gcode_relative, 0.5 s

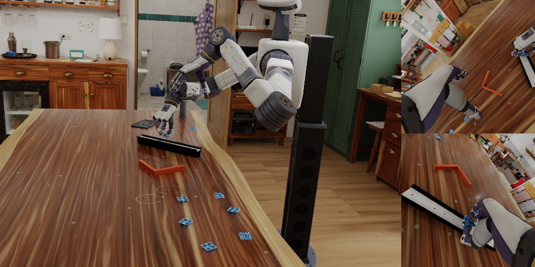R 507 89 61, -1 0 -100, 42 91 0, 13, tips 17 28 107, 17 66 107, 6 44 65, -10 43 58, -22 41 53. L 381 356 306, 0 0 -100, -100 0 0, 96, tips 15 12 123, 21 -106 124, 4 -106 125, -13 -107 122, -28 -104 102. Base. Camera 229 1787 574, 7 -96 -28, -99 -9 5

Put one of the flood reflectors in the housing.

T1 G91 G1 X-78.1 Y34.6 Z17.3 A0.0 B0.0 C0.0 S0.0
